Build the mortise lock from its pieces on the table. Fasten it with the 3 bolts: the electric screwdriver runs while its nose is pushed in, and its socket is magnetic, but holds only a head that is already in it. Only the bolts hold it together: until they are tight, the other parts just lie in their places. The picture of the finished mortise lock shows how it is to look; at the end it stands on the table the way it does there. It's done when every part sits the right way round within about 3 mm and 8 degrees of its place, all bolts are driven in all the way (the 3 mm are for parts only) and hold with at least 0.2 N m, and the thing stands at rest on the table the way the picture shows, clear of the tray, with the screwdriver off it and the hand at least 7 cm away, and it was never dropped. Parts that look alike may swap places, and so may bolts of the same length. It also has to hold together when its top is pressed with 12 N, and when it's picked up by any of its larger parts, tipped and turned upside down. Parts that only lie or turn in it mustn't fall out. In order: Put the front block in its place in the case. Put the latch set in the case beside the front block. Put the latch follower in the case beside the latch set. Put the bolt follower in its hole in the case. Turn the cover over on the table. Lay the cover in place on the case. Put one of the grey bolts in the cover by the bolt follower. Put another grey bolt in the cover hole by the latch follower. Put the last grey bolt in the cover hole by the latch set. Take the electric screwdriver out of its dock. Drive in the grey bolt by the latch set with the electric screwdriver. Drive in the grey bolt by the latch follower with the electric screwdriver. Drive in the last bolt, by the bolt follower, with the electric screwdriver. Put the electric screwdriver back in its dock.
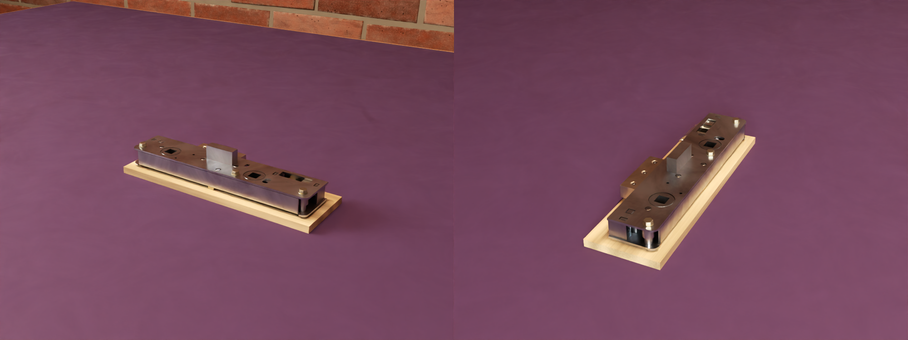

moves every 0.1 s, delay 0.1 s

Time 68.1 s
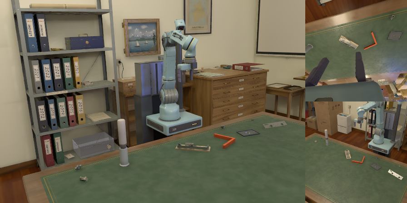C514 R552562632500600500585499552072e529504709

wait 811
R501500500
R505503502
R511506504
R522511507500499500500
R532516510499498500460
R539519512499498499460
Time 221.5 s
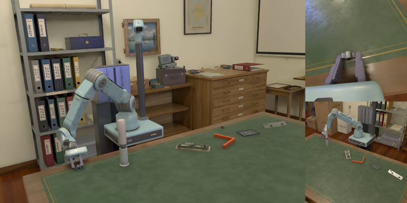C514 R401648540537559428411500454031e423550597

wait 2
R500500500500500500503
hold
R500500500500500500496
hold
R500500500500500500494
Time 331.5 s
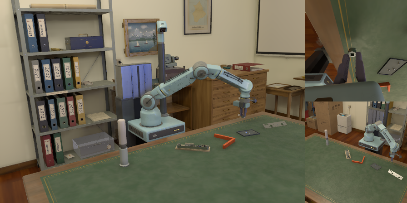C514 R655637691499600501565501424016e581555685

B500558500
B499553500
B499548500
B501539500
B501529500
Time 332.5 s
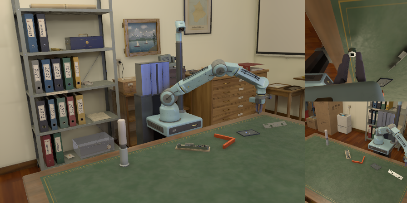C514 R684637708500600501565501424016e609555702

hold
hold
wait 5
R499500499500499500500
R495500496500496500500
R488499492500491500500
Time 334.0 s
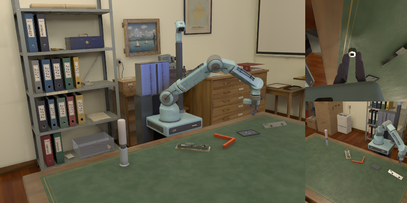C514 R667636696500600500592500460016e597544691

R460499470500470501500
R460498470500471501500
R460497469500470500500
R461497469500470500500
R461498468500470501500e467491476
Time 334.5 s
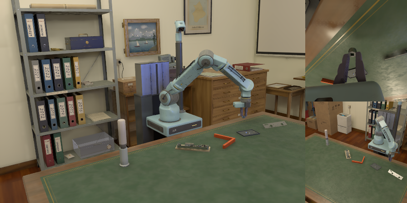C514 R645635679500600500599500516016e580536677

R461498468500470501500
R461498469500470501500
R460498470500470500500
R460498469500470500500
R460497468500470500500e462496482
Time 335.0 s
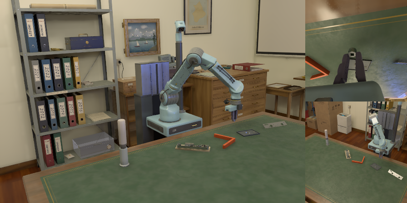C514 R623634662499600500574501568016e561531666

R462497469500470500500
R460498467500469500500
R461500469499470500500
R461501469499470500500e463502487
R461501469500470500500
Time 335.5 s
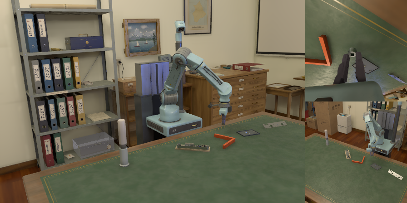C514 R599634643500600499519501598016e540531658

R461501469500470500500
R461501470500470500500
R460502470500470500500
R460502468499469500500e462509491
R461501469499469500500
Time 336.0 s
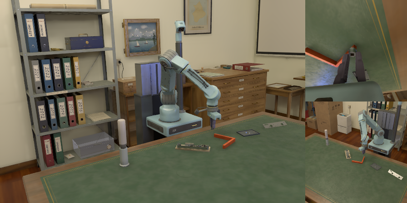C514 R580634627501600499467501595016e519534653

R461502469500470500500
R461502469500470500500
R461502469500470500500
R461502469500469500500e468516495
R460502468500469500500
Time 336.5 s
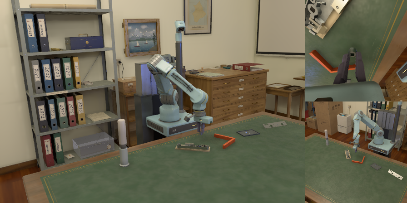C514 R558635610502600500421501561016e501541650

R460502469500470500500
R462502471499471500500
R464504472499472500500e478517496
R468506475500475500500
R478508482500482500500
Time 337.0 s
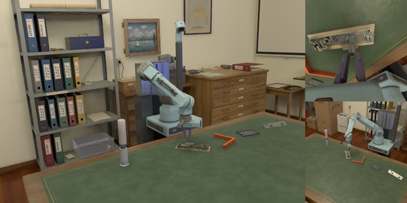C514 R536638594502600501400502509016e487550648

R486508489500488501500
R493507494500494501500
R498505498
hold
hold
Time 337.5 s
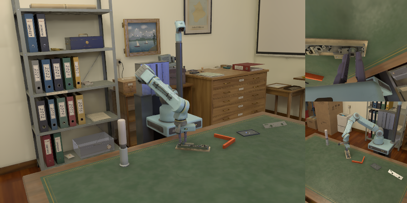C514 R534640592501600501400501501016e486553647

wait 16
R500501500
R500501500500500499500
R500502500
R500503500
R500503500
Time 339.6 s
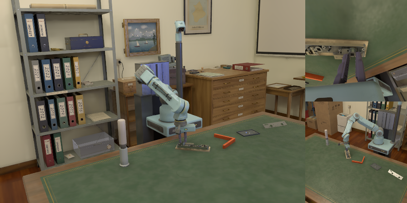C514 R534641592502600501400502501016e486553647

R500503500
R500502500
R501502500
hold
hold
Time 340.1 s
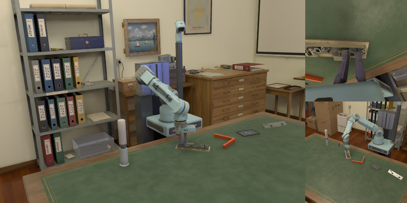C514 R534642592502600501400502501016e486554646

R500499501
R499499501
R499500500
hold
R499500499
R500500499
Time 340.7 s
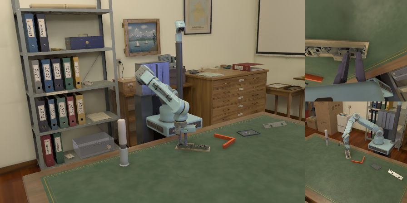C514 R534642592502600501400502501016e486554646

hold
R500500500500501500500
R500501500500502500500
R500502500500503500500
R499502500500503500500
R499502500
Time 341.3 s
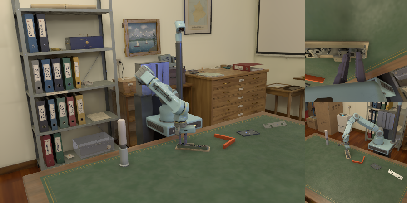C514 R534643592502600501400502505016e486554646

R499502500500500500500
R500502500500498500500
R500502500500497500500
R500502500500497500500
R499502501
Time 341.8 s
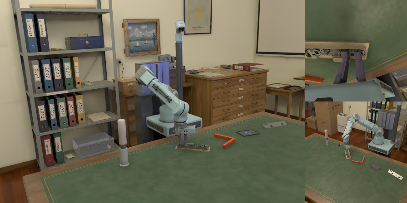C514 R534644592503600501400503502016e485555646

hold
R499501501
hold
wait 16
R500501500500500500515
R500501500500500500505
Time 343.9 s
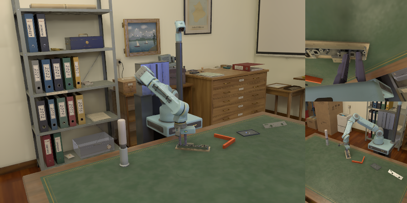C514 R534644592503600501400503502017e485555646

hold
hold
R499501500
hold
R498501501
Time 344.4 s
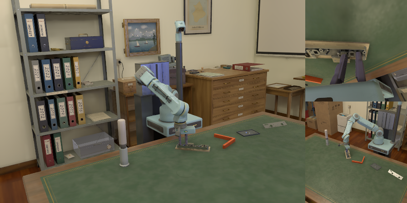C514 R534644592503600501400503502021e485555646

hold
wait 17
R500500500
R500498499e498502499
R502497499
R505498499
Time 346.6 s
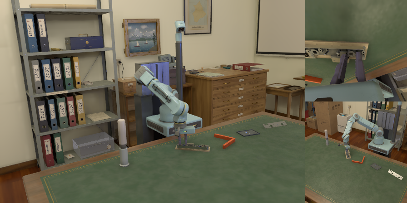C514 R533643592503600501400503502021e484555646

R508499499
R509500498
R507500498
R504501499
R502502500
